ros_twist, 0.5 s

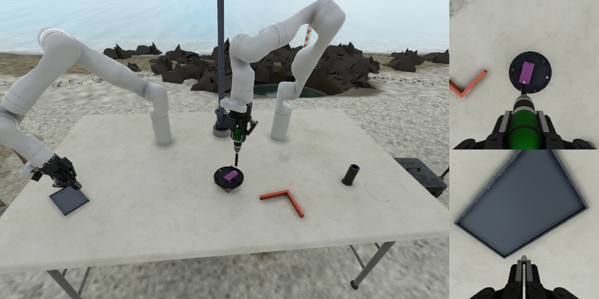R 427 -631 66, 1 37 -93, -100 -9 -5, 2. L 414 27 271, 0 -1 -100, -57 -82 1, 30. Camera 1085 -99 741, -78 9 -62, 9 100 2

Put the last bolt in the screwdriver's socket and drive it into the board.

right_twist: {linear: {x: 0.016, y: 0.158, z: 0.033}, angular: {x: 0.26, y: -0.43, z: 1.09}}
right_gripper: {position: 0.000}
left_twist: {linear: {x: 0.000, y: 0.000, z: 0.000}, angular: {x: 0.00, y: 0.00, z: 0.00}}
left_gripper: {position: 0.000}
